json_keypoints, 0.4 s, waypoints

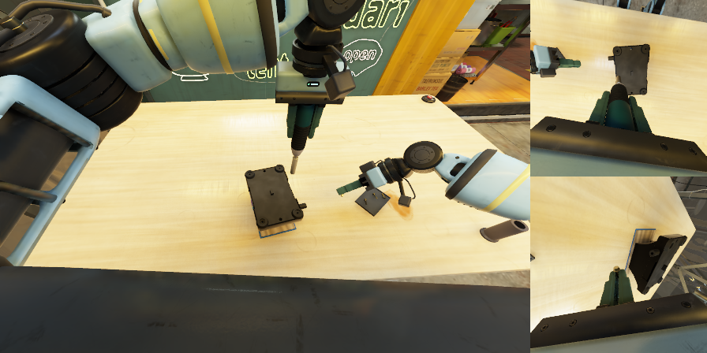R 480 -226 111, -1 68 -73, -58 59 56, 4. L 471 -59 343, 0 0 -100, 0 100 0, 32. Base. Camera 173 3 577, 60 2 -80, 4 -100 0
{"right": {"points": [481.1, -307.4, 198.5, 487.2, -232.5, 104.2, 473.6, -218.5, 117.4]}, "left": {"points": [470.7, -58.9, 462.9, 471.1, -33.3, 342.8, 471.2, -85.0, 342.9]}, "base": [0.0, 0.0, 0.000]}

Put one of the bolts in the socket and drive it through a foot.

{"right": {"points": [477.0, -287.6, 196.5, 474.9, -194.7, 120.0, 477.3, -183.4, 136.3]}, "left": {"points": [470.3, -59.0, 463.6, 471.0, -49.2, 343.6, 471.0, -69.2, 343.6]}, "base": [0.0, -0.2, 0.000]}
